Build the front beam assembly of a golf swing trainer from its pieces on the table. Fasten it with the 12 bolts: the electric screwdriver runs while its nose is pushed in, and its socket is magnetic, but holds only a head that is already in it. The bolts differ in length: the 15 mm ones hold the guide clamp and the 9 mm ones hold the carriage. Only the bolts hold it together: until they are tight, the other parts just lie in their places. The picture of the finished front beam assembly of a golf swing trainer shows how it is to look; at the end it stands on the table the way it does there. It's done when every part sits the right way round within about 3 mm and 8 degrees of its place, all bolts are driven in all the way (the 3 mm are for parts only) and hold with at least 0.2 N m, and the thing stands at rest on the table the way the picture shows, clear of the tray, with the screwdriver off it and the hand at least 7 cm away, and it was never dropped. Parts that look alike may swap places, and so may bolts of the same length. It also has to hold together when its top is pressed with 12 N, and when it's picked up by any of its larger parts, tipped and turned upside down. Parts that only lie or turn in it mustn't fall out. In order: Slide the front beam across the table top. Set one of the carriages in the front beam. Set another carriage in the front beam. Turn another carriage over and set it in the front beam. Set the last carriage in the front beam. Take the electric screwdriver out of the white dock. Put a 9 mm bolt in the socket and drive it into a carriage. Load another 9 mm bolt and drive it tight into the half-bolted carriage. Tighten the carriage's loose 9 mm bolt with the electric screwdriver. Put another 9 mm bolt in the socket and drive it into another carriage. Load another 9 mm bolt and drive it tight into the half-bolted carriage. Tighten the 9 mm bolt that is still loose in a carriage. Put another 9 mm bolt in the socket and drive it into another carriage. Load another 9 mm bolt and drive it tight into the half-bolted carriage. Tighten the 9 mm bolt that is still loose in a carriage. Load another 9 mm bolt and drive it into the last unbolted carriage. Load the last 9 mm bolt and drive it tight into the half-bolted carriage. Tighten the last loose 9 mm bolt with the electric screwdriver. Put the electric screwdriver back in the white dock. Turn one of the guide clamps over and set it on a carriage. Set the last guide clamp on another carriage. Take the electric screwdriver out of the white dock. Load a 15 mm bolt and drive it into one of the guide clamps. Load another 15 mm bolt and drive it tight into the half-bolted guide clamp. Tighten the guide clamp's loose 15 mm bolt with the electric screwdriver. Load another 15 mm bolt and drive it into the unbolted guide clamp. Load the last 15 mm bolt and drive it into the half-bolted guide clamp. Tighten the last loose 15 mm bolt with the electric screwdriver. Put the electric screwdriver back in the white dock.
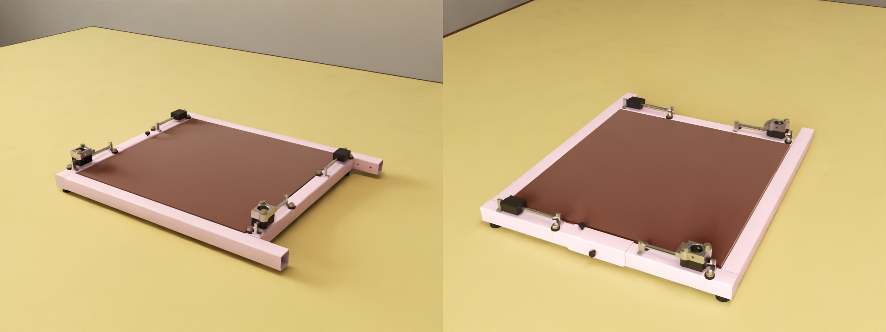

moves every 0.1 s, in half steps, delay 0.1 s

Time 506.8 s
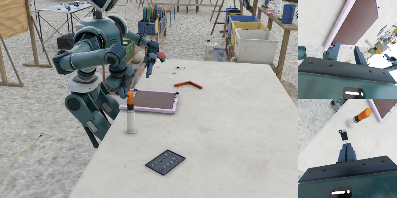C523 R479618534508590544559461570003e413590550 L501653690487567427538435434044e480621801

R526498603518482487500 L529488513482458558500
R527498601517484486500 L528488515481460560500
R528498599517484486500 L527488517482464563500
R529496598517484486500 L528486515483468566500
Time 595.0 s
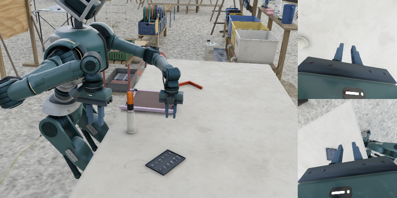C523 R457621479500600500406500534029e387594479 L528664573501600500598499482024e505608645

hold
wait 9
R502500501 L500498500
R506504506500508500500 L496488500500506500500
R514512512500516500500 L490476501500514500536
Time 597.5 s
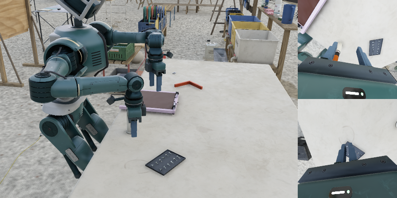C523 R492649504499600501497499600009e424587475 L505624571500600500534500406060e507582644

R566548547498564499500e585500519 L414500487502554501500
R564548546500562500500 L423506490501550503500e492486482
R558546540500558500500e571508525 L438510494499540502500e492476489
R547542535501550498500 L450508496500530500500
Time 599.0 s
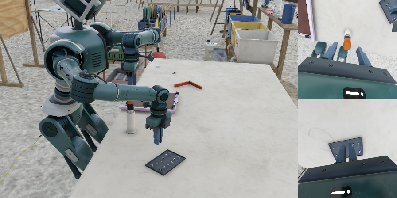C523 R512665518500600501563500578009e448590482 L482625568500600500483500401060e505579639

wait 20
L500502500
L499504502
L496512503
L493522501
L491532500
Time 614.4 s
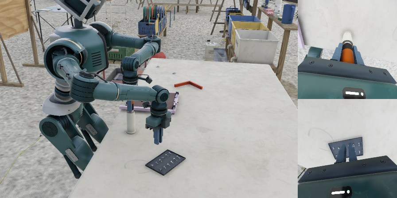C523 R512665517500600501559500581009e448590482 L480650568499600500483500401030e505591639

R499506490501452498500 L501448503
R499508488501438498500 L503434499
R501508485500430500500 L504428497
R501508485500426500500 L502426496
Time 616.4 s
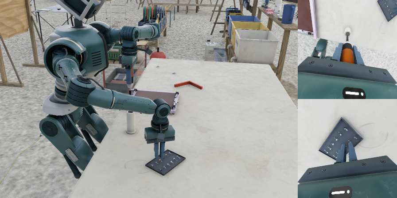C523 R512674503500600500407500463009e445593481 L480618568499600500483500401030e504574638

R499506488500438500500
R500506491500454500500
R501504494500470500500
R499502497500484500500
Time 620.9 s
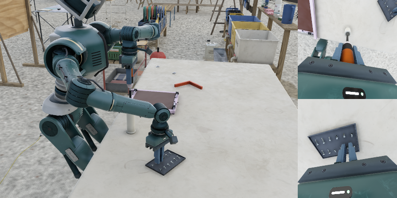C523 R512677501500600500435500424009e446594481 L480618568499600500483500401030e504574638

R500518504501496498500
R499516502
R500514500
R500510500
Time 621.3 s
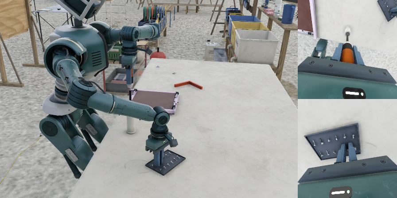C523 R512681501501600500436500423009e446595482 L480618568499600500483500401030e504574638

R500508500
hold
R500508500500500500490
hold
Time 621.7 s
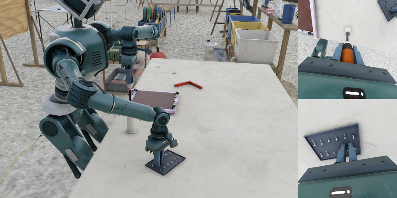C523 R512681501500600500436500423004e446596482 L480617568499600500483500401030e504574638

hold
hold
R501508503500500500500
hold
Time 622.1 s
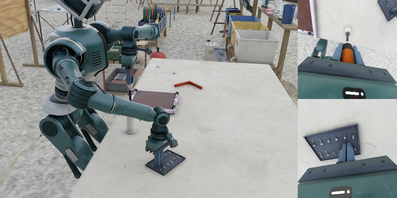C523 R512681501500600499436500423002e446596482 L480618568499600500483500401030e504574638

hold
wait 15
L503498499
R501502503 L510496499
R500494504503502499500 L521494500
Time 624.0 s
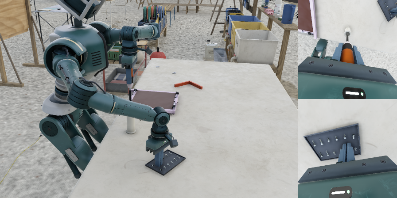C523 R512681501500600500436500423002e446596482 L481617568499600500483500401030e504574638

R499480515510508499500 L540494501
R496464528517514498500 L555494503
R495452543527522496500 L567496502499500497500
R493446555538532498500 L570498501
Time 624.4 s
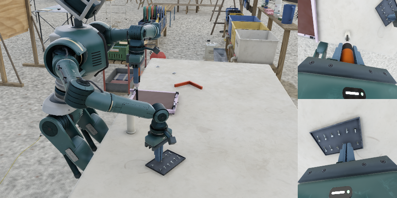C523 R511674507503599511429510431002e443594480 L492616568500600500483500401030e505574641

R490446569547538498500 L556500498
R488450582552540501500 L538500498
R485458587554540504500 L519498499
R483468591555538507500e471504491 L505498498
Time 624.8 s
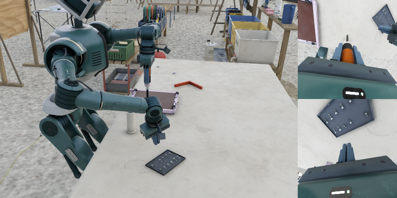C523 R509663524510589544413529461002e435594477 L500616568500600500483500401030e505574642

R481480594558536511500
R480488596559534514500
R479490598558530518500
R479490598558528520500
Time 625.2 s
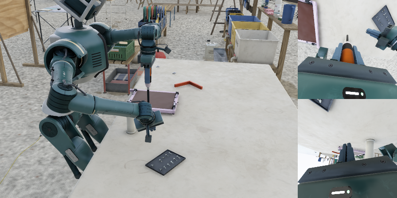C523 R505660544518565574404528498002e430598476 L501616568500600500483500401030e505574641

R483488595557524522500 L500502500
R485488592556520523500 L500506500
R486492577549516519500 L500508500
R488496555539512516500 L500508500
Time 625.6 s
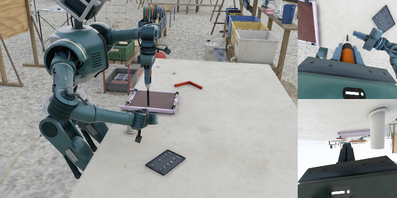C523 R502657563522535591403509521002e431606478 L501618568500600500483500401030e505575641

R493500535526508512500 L498506499
R497502519517504507500 L497504501
R498502508
hold
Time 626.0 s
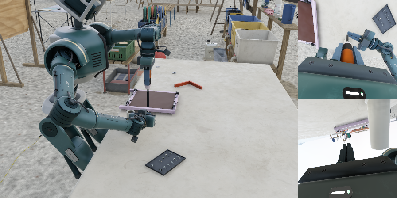C523 R501657568524524594403500525002e431611479 L500619568500600500483500401030e505576641

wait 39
L500500500
L500502500
L500506500
L502510501
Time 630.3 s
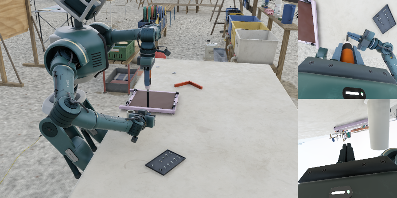C523 R501657568524524594403500525002e431611479 L500619568500600500483500401030e505576642

L502514501
L502516501
L502514501
R500498500 L502510501
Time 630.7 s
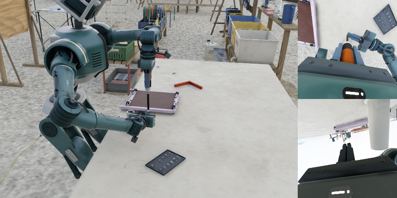C523 R501657568524524594403500525002e431611479 L501623568500600500483500401030e505578642

L500506500
hold
hold
hold
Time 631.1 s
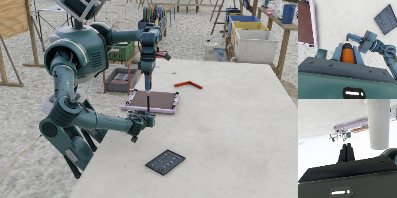C523 R501657568524524594403500525002e431611479 L501624568500600500483500401030e506578642

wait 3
L500500500
hold
L500500500
L500500500
hold
L500500500
L500500500
L500502500
hold
L500500500
hold
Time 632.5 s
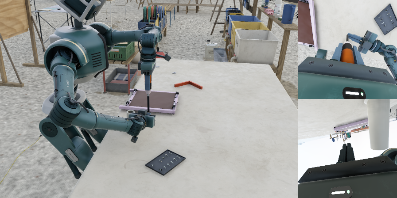C523 R501657568524524594403500525002e431611479 L501624568500600500483500401030e506579642

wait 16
L497500501
hold
L498500499
L500500500499510502500
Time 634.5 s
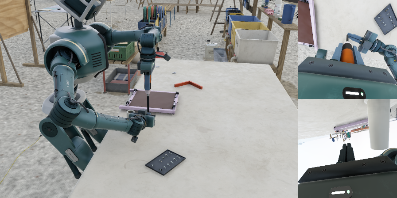C523 R501657568524524594403500525002e431611479 L500625568500600500483500401030e506579642

L500500500500524500500
L502500501500532500500
L501500503500536500500
L499500502500536500500
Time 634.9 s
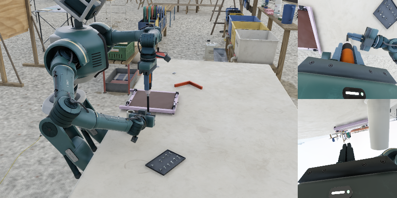C523 R501657568524524594403500525002e431611479 L501625568500600500463500407030e506579642

L497502501500534500500
L497500501502534501500
L498500499502534501500
L499500497500534500500
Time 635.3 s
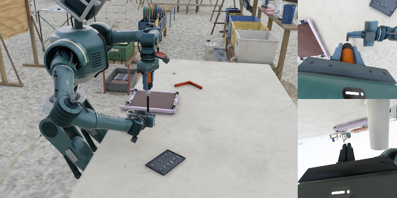C523 R501657568524524594403500525002e431611479 L500625568500600500440500420030e506579642

L501502498500534500500
L503500499499534502500
L504500502499534502500
L503500504500534500500
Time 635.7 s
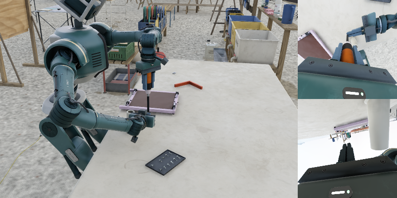C523 R501657568524524594403500525002e431611479 L501625568499600500420500440030e506580642

L500500504500532500500
L498500504501534498500
L496500503501534498500
L497500501502534501500
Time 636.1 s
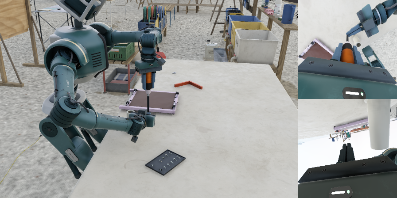C523 R501657568524524594403500525002e431611479 L501625568500600500409500459030e506580643

L497500501502534501500
L498500499502524501500
L500500500
L501500498502482501500
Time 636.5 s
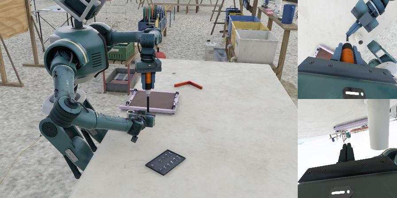C523 R500657568524524594403500525001e431611479 L501625568500600500403500476030e506581642

L500500500500454500500
L500500500500438500500
L500500500500434500500
L500500500502434501500
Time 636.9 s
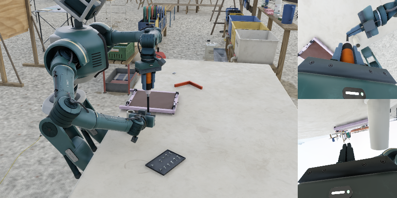C523 R501657568524524594403500525001e431611479 L501625568500600500420500440030e506580642

L498500499502434501500
L498500499500434500500
L498502499500434500500
L500500500500434500500
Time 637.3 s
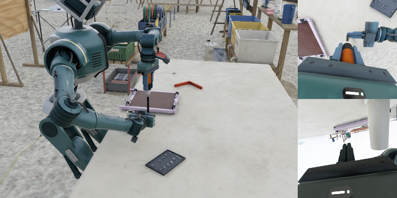C523 R501657568524524594403500525001e431611479 L500625568500600500464500407030e506579642

L500500500500436500500
L500500500500460500500
L500500500500492500500
L500500500500508500500
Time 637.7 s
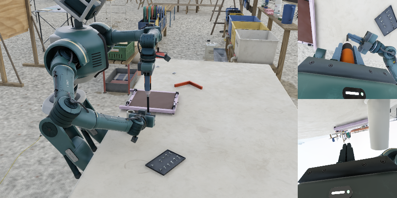C523 R501657568524524594403500525001e431611479 L500625568500600500486500401030e506578642

hold
hold
hold
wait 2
Le496472503
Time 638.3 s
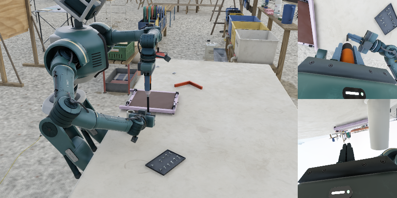C523 R501657568524524594403500525001e431611479 L500625568500600500483500401030e506578642

hold
hold
hold
hold
